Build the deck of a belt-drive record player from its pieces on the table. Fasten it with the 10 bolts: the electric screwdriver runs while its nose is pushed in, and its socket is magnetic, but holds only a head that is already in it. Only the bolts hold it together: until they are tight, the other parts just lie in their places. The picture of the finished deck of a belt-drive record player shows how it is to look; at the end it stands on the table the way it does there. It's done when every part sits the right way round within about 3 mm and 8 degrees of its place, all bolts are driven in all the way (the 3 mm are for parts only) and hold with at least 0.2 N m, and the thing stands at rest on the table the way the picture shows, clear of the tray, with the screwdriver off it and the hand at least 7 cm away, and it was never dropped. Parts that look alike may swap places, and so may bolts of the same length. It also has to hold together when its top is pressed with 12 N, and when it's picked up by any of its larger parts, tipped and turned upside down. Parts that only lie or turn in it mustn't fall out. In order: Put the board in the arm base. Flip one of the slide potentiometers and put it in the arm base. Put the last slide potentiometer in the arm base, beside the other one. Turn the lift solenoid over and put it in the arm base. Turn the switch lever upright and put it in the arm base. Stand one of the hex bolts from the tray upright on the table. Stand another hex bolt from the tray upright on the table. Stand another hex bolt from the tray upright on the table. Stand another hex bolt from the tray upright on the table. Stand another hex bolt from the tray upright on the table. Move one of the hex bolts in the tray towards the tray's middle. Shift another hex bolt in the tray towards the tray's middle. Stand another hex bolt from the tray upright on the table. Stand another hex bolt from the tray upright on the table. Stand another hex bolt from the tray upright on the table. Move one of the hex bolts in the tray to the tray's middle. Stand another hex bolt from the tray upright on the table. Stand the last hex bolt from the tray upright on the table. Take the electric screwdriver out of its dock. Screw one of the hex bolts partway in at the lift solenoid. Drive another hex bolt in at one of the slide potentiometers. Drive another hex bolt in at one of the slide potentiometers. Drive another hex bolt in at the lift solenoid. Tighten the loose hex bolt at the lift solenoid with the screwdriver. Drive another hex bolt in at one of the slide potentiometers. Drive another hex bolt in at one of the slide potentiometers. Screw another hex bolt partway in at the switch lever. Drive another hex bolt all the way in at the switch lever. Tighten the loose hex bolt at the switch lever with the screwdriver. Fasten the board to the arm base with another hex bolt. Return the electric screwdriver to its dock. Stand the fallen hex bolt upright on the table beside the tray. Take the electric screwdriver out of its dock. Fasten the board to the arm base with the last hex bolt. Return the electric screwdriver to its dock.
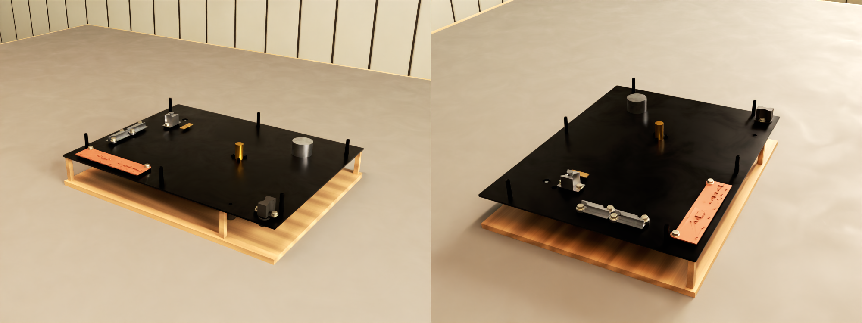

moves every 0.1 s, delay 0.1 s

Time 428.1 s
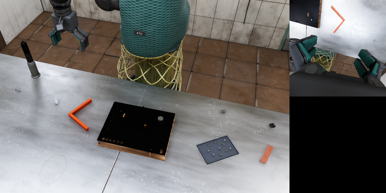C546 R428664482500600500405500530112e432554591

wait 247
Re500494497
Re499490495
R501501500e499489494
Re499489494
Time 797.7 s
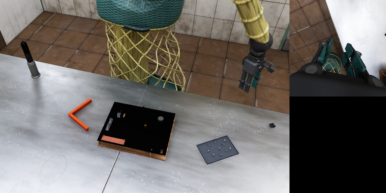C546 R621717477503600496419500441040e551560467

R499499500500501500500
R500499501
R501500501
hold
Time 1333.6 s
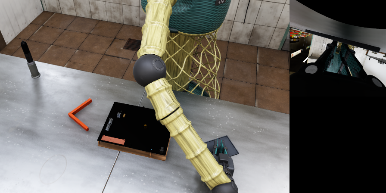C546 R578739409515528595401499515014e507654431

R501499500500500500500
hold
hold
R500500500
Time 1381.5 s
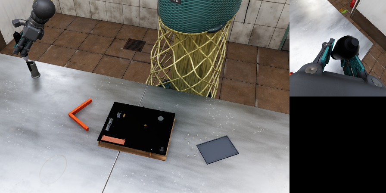C546 R368683495438577483474500597029e389585611

R522497471499496500500 B500500573
R516499481499496500500 B500500575
R508498491 B500500574
R500499500 B500500569
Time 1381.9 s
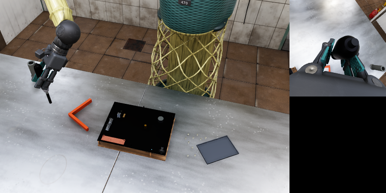C546 R406683444444576467449500586029e395584561

R494499507500501500500 B500500561
R487498514500502500500 B500500551
R479498520500504500500 B500500539
R470498524500505499500e482508529 B500500525
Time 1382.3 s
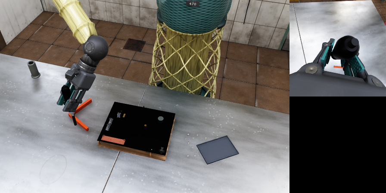C546 R434683418451576458434500576029e403584532

R464499528500505499500 B500500511
R462500529500506500500
R470499525500505500500
R483498516500503501500
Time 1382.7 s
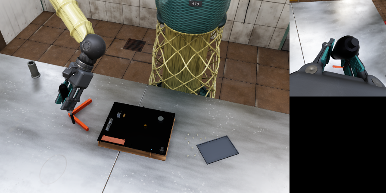C546 R428683423451577459437501577029e398587538

R493498507500502501500
R498498503
hold
hold
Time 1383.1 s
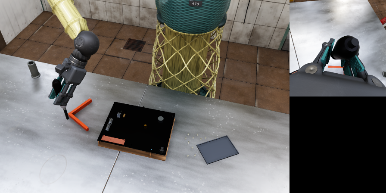C546 R423683428449576461439500580029e395589543

hold
hold
hold
hold
hold
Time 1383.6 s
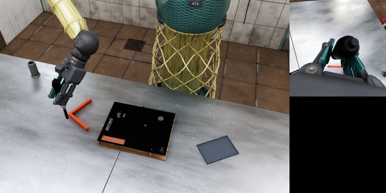C546 R423683428449576461440500580029e395589544

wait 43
R506494500500499500500
R514489500500497500500
R527487499500493500500
R540489498500489500500
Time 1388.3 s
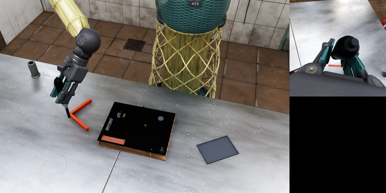C546 R426681428450577459437500578029e396588544

R549494497500487500500e508492487
R552498497500487500500
R553501497500486500500
R553502497500486500500e512494480
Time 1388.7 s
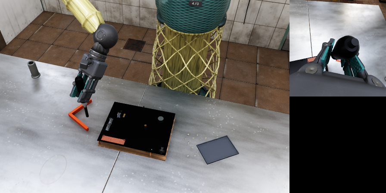C546 R447679426458576451424500565029e399584538

R553503497500486499500
R553504497500486499500
R553506497500486500500e516496475
R553507498500486500500
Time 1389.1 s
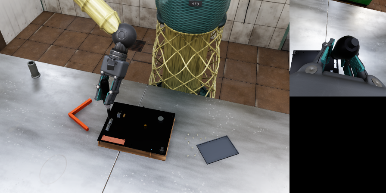C546 R469681425469576443412500548029e406580528

R552509498500486499500
R552509498500486499500e519500474
R552509498500486500500
R552509499500486500500e521502472
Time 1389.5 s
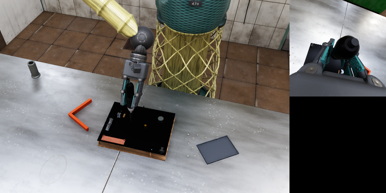C546 R492685423481576438404500529029e414580516

R553510499500486499500
R553512499500487499500
R552514498500487499500e525508471
R552515497500486500500
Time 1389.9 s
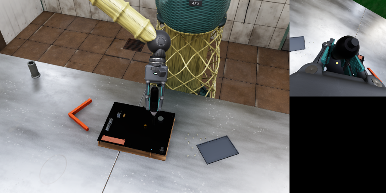C546 R514690423494576436400500510029e424580503

R550516498500486500500
R549516499500487500500e526513474
R547517499500487499500
R544519499500488499500
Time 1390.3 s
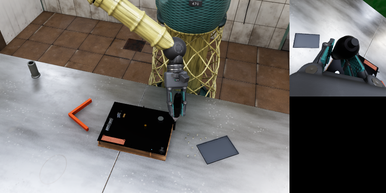C546 R536697422506577436400500490029e436584491

R536518499500490499500
R527516500499492500500
R516514500499495500500e508515490
R508512500500497500500
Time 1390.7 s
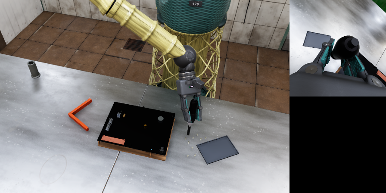C546 R550705421515576437403500477029e446589482

R504508500
hold
hold
hold
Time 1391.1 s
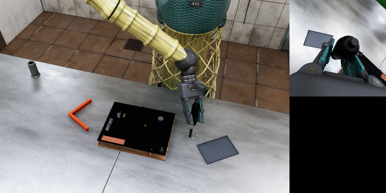C546 R551708421516577438403500475029e447593480

hold
hold
hold
hold
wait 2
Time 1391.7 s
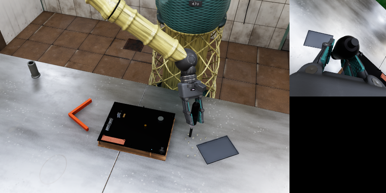C546 R551708421516577438403500475029e447593480

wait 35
R500500500
R499503500
R499505500
R499505500
R500505500
